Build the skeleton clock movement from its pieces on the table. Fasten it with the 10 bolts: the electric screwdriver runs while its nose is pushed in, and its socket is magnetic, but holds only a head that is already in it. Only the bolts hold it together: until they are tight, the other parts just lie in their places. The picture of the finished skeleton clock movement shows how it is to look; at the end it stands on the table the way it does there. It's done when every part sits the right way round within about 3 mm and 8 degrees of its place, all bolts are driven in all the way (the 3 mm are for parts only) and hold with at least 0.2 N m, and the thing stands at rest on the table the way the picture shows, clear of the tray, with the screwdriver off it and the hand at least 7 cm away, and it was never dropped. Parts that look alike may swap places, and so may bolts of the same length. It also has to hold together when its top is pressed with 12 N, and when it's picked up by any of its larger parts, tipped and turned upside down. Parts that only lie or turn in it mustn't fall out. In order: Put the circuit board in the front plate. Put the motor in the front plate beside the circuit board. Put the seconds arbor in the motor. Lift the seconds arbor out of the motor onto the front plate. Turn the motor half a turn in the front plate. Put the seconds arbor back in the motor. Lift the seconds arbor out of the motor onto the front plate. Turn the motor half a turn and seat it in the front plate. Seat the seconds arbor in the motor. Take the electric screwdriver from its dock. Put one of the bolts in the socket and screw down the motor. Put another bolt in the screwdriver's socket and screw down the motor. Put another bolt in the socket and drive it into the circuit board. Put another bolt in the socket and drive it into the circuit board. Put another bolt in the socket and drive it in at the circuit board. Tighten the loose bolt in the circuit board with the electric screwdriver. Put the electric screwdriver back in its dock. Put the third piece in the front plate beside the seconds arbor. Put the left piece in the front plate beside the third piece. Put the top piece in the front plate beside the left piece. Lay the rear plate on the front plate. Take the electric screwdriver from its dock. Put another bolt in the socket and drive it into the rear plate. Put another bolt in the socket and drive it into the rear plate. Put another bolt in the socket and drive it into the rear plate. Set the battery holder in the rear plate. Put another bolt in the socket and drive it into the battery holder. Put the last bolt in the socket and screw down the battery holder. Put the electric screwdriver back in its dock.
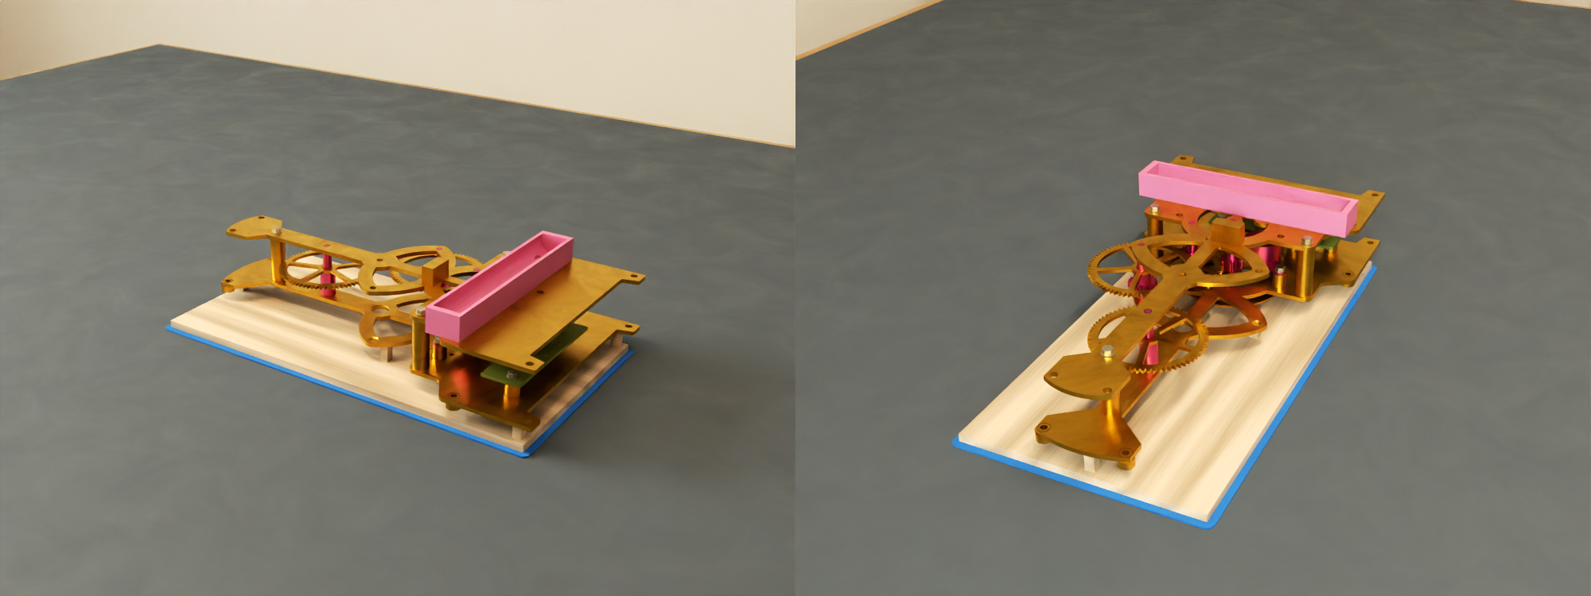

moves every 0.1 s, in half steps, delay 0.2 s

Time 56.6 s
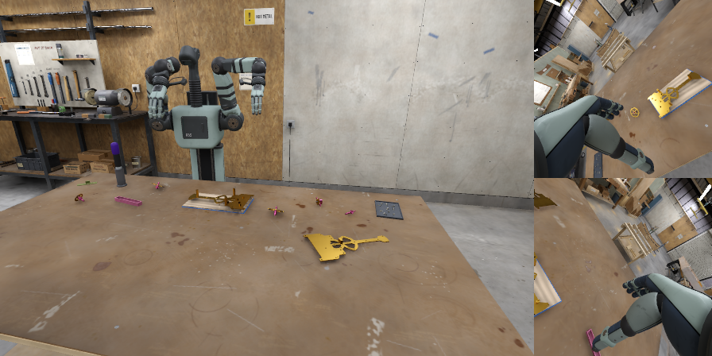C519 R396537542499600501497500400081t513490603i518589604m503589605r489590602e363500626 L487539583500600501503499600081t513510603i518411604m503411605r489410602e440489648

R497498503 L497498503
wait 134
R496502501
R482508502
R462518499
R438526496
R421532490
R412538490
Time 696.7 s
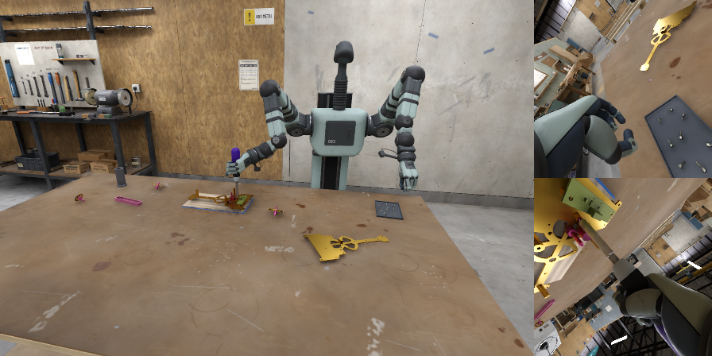C519 R455591530401515506497518402000t530555586i516530559m504530559r492526555e504516575 L632606508500600501505499600005t514473591i515448591m506464562r492466555e653502572

R500496500
hold
R500498503
hold
R501500501m501507486
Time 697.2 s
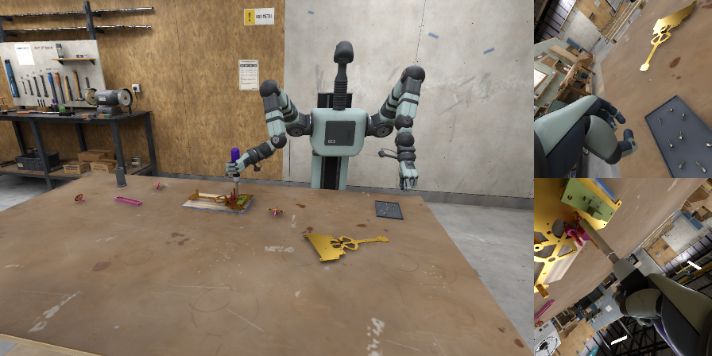C519 R455590530401515506497518402000t530555586i516530559m504530559r492526555e504516575 L632606508500600501505499600005t514473591i515448591m506464562r492466555e653502572

R500500503499502499500
hold
R501500501
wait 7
Rm500507487
hold
hold
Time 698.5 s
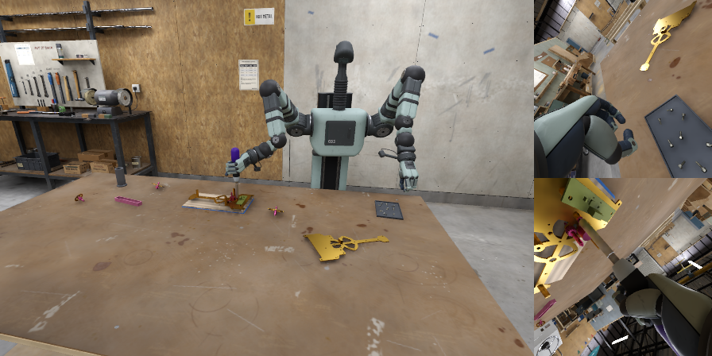C519 R455591530402516506496518402000t530555586i517530559m505530559r492526555e503516575 L632606508500600501505499600005t514473591i515448591m506464562r492466555e653502572

hold
Ri502506485
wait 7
R501498501
R501496501
R501494501t499508495
hold
hold
R503496503
R503498503
R501500501
hold
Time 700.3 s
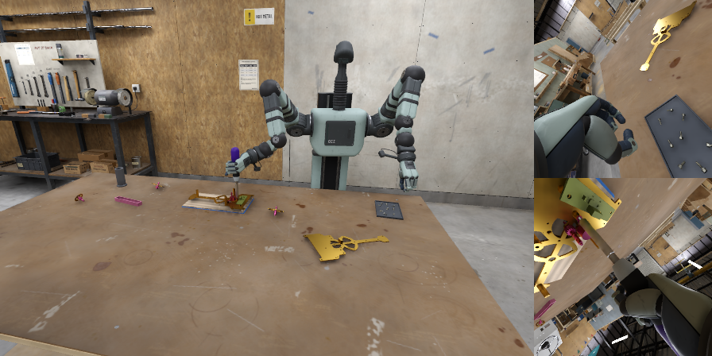C519 R455590530401516506496518402000t530555586i517530559m505530559r492526555e504516575 L632606508500600501505499600005t514473591i515448591m506464562r492466555e653502572

hold
Ri501507485
hold
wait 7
Rr500510485
hold
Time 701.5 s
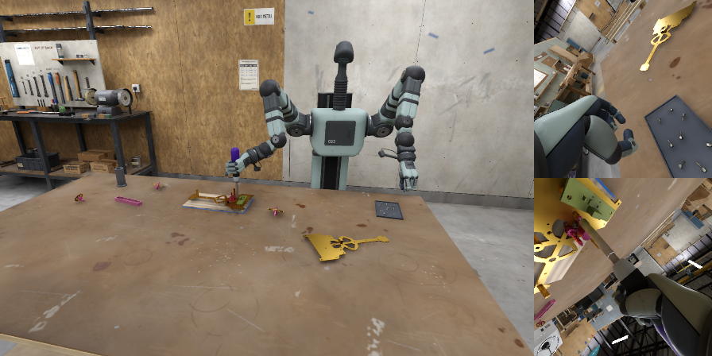C519 R455590530402516506496518402000t530555586i517530559m505530559r493526556e503516575 L632606508500600501505499600005t514473591i515448591m506464562r492466555e653502572

Rt498509494
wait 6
Rr499510484
hold
Rm500507486
Rt498508495
R501496501
hold
hold
R501496504
hold
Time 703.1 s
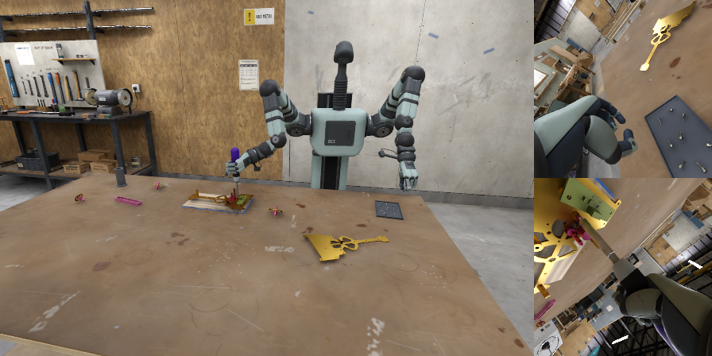C519 R455590530402516507496518402000t530555586i517530559m505530559r492526556e504516575 L632606508500600501505499600005t514473591i515448591m506464562r492466555e653502572

R500498503
R501500501
Rt498508494
hold
R500502503m500507487
hold
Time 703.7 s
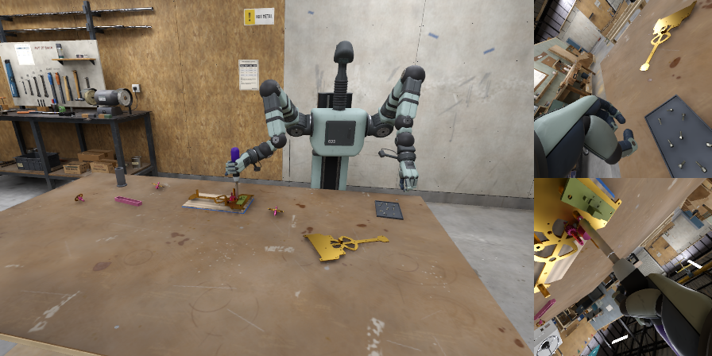C519 R455591531402516506496517402000t530555585i516530559m504530559r492526555e503516575 L632606508500600501505499600005t514473591i515448591m506464562r492466555e653502572

hold
R501500501
hold
hold
Rt498507496
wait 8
Ri502507485
hold
hold
Rt499508495
hold
hold
hold
R501498501
R501496501m501507487
R500494503
hold
R501496504
hold
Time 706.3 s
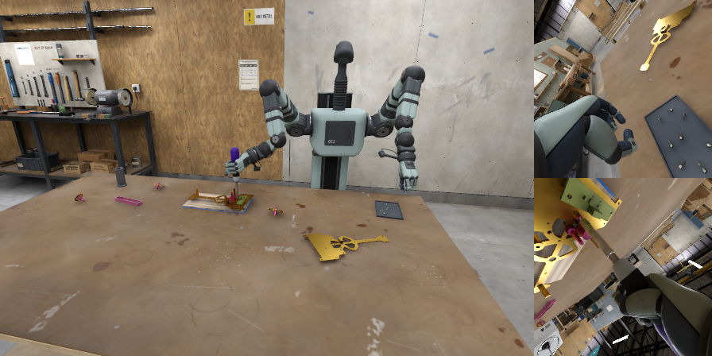C519 R455590530402516507496517402000t530555586i517530559m505530559r492526556e503515575 L632606508500600501505499600005t514473591i515448591m506464562r492466555e653502572

R503500503
R504502501
hold
Rm500507487
R501500501
